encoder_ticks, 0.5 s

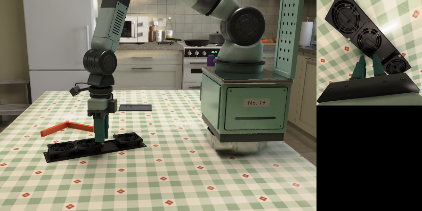R joints 3 54 17 111 -40 21 -119, 438 54 55, 1 1 -100, -26 -96 -1, 24. Camera 362 1009 400, -10 -96 -25, -100 10 1
2083,2658,2244,3307,1591,2287,691,24

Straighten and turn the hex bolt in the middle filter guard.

2029,2640,2121,3405,1545,2018,738,13
